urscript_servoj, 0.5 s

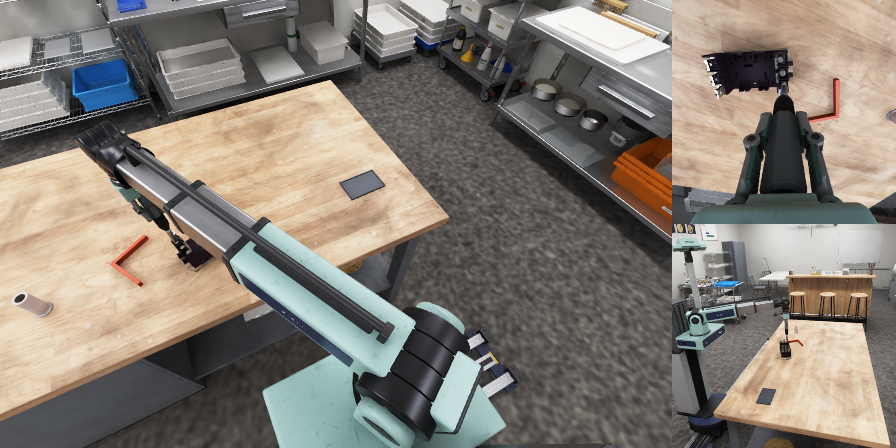R joints -28 94 131 132 1 -93 7, 688 345 238, 2 2 -100, -36 93 1, 29. Torso joints 680. Base. Camera 19 138 899, 52 -25 -82, -44 -90 0
servoj([-0.4949, 1.6473, 0.131, 0.132, 0.0141, -1.6224, 0.1229])
rq_move(179)
set_torso([0.680])
set_base([0.000, 0.000, 0.0000])

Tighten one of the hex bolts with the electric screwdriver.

servoj([-0.4986, 1.6403, 0.135, 0.135, 0.0005, -1.6380, 0.1267])
rq_move(255)
set_base([0.000, 0.000, -0.0001])
